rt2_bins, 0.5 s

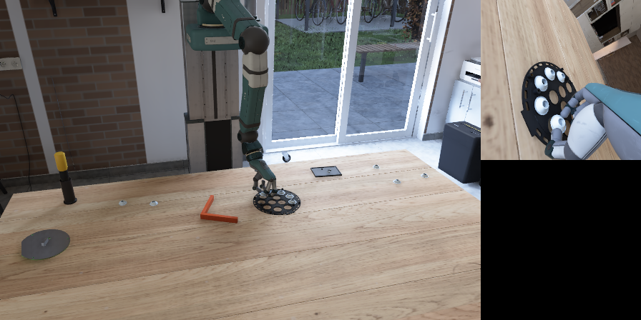R 445 94 10, 14 -22 -97, 84 54 0, 13, tips 17 28 106, 17 67 108, 7 45 63. Base. Camera 1682 -269 803, -87 20 -45, 22 97 -1

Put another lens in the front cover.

0 127 128 125 128 126 128 255 128 128 128 128 127 127 128 128 128 128 128 128
